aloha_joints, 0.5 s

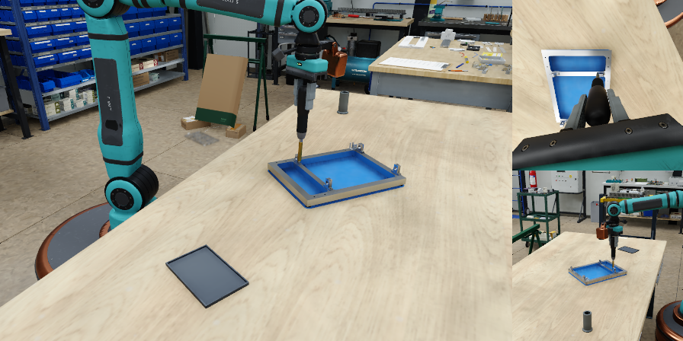R joints -8 -4 103 0 82 -47, 604 78 210, -1 -1 -100, -83 56 0, 35. Base. Camera 826 -944 518, -30 85 -44, 94 33 0
[-0.145, -0.075, 1.803, -0.007, 1.423, -0.825, 0.32, 0.000, 0.000, 0.000]

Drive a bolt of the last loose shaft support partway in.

[-0.145, -0.073, 1.799, -0.008, 1.422, -0.825, 0.00, 0.000, 0.000, 0.000]
